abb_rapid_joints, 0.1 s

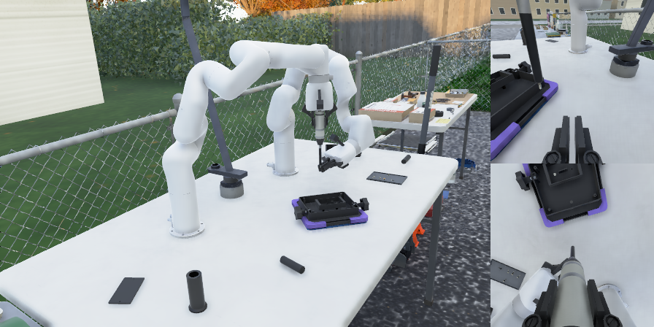R joints 27 22 45 82 -17 82 133, 328 168 306, 2 0 -100, -88 -48 -1, 33. L joints -14 18 -7 142 48 89 -166, 311 237 98, -34 -90 -27, -94 35 1, 6. Camera 1039 -1213 677, -59 74 -32, 80 60 -7
T_ROB_R: MoveAbsJ [26.9,22.5,45.4,81.8,-16.9,82.1,133.5], vmax, fine, tool0;
T_ROB_R: g_MoveTo 33.4;
T_ROB_L: MoveAbsJ [-14.1,18.2,-7.0,141.9,47.7,89.3,-166.0], vmax, fine, tool0;
T_ROB_L: g_MoveTo 5.7;

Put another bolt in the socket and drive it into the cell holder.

T_ROB_R: MoveAbsJ [18.6,15.6,45.0,90.8,-12.1,78.2,126.1], vmax, fine, tool0;
T_ROB_R: g_MoveTo 0.1;
T_ROB_L: g_MoveTo 7.8;
